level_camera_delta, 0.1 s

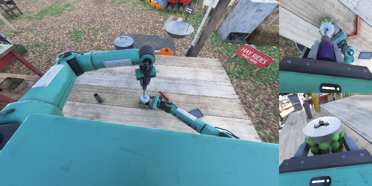R 39 716 369, -91 17 38, 38 0 92, 83. L 34 483 371, 0 100 0, 97 0 24, 34. Base. Camera 786, 0 85 53, 100 0 0

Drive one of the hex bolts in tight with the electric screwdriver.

R500500499500500500490 L499505499500500499490 B500500500
